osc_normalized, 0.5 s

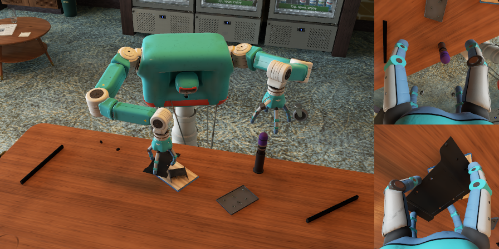R 484 -131 95, -1 -1 -100, 42 91 -1, 75, tips 0 -45 123, 77 0 121, 0 43 123, -77 0 121. L 513 297 302, 0 0 -100, 0 -100 0, 126, tips 0 73 123, 73 0 123, 0 -73 123, -73 0 123. Base. Camera 1707 -136 1156, -81 7 -58, 8 100 1

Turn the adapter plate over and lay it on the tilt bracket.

[0.010, 0.243, -0.002, -0.001, 0.007, 0.549, 0.04, 0.000, 0.000, 0.000, 0.000, 0.000, 0.000, 0.000, 0.000, 0.000, 0.000, 0.000, 0.000, 0.000, 0.000, 0.000, 0.000, 0.000, 0.000, -1.00, 0.000, 0.000, 0.000, 0.000, 0.000, 0.000, 0.000, 0.000, 0.000, 0.000, 0.000, 0.000, 0.000, 0.000, 0.000]
